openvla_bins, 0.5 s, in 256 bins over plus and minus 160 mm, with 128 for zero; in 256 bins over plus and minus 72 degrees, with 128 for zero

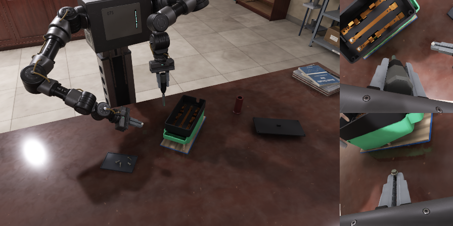R -150 57 1265, 78 31 54, -1 87 -48, 4. L -31 -137 1229, 7 88 46, -96 18 -21, 29. Base. Camera 922, 0 -77 -64

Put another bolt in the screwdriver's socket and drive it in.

148 87 165 104 143 86 1 89 130 123 127 128 129 0 128 128 128
